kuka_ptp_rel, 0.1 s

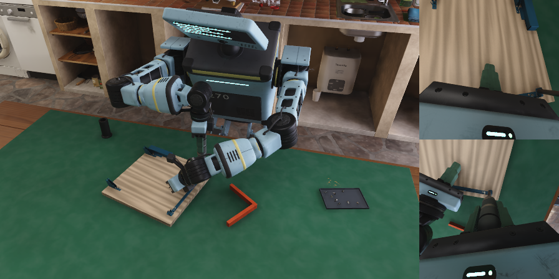R joints 125 20 -81 109 -85 98 -10, 429 -34 153, 0 0 -100, -99 -17 0, 35. L joints 116 3 -101 60 -47 62 -79, 525 -114 29, -34 -58 -74, -86 50 0, 0. Torso joints 326. Base. Camera 1317 261 889, -76 -23 -60, -27 96 -1

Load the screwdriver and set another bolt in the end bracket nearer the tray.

R: PTP_REL {A1 0.07, A2 -0.05, A3 0.06, A4 -0.01, A5 0.09, A6 0.06, A7 0.05}
R: GRIP(25.2)
